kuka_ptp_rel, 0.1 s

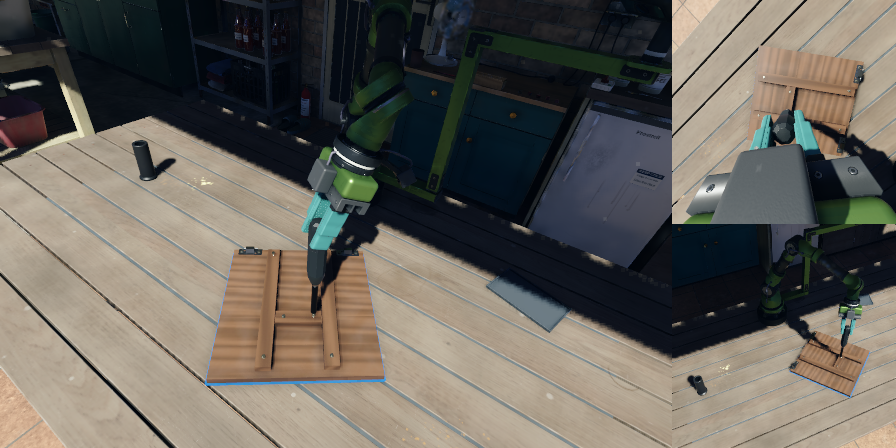R joints -42 21 -13 87 -38 76 46, 438 185 229, 30 -21 -93, -53 -85 2, 29. Camera 792 431 593, -67 -40 -62, -57 82 8

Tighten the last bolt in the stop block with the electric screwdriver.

GRIP(0.0)
